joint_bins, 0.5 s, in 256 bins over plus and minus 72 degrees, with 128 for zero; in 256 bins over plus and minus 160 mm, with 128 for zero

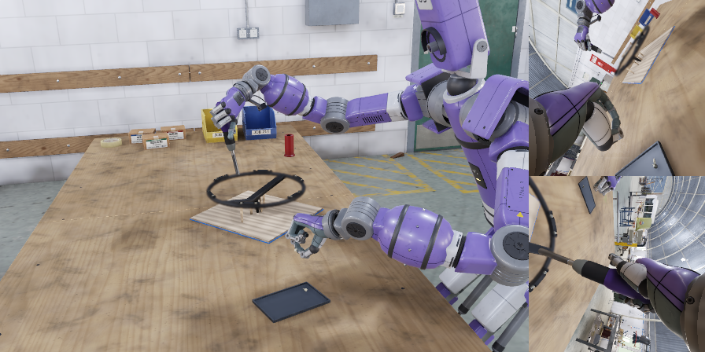R joints 98 39 -29 68 83 -65 -98, 734 -268 302, 84 -3 -55, 4 100 1, 0, tips 66 96 79, 21 37 83, 5 28 66, -11 26 54. L joints 57 47 -30 106 77 -43 -49, 565 137 83, 48 -20 -85, -30 88 -37, 0, tips 18 -40 106, 19 -52 108, 7 -45 63, -10 -43 56. Torso joints 359. Base. Camera 775 1213 646, -13 -94 -32, -99 15 -4

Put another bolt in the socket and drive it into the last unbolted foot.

136 111 119 125 126 127 145 0 128 128 128 128 128 128 128 128 128 128 128 128 137 107 133 103 174 105 32 0 128 128 128 128 128 128 128 128 128 128 128 128 129 128 128 128
